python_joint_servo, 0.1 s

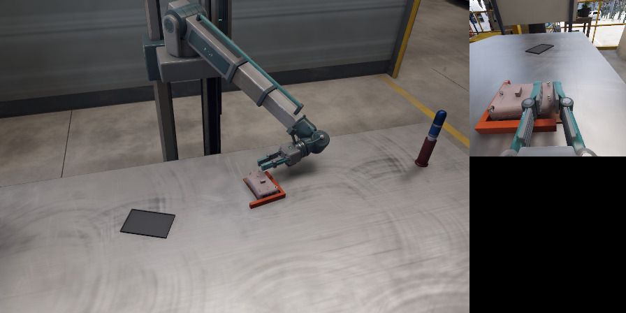R joints -36 65 133 133 -72 -109 -59, 624 161 67, 17 -98 -13, -98 -17 -3, 16. Torso joints 670. Base. Camera 1572 -205 888, -76 21 -62, 26 97 1
arm.servo_j([-0.626, 1.137, 0.133, 0.133, -1.253, -1.910, -1.023])
arm.gripper.move(0.016)
torso.move(0.670)
base.move(0.000, 0.000, 0.000)

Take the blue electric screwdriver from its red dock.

arm.servo_j([-0.628, 1.140, 0.133, 0.132, -1.254, -1.913, -1.026])
